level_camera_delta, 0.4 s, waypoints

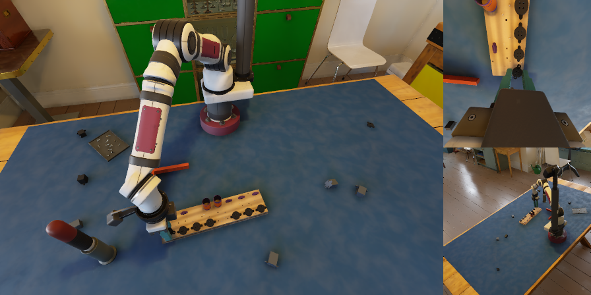R -165 572 184, -3 100 -1, 21 0 -98, 22. Camera 614, -2 77 64, 100 3 0

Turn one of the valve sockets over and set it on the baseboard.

R499501499502475496497
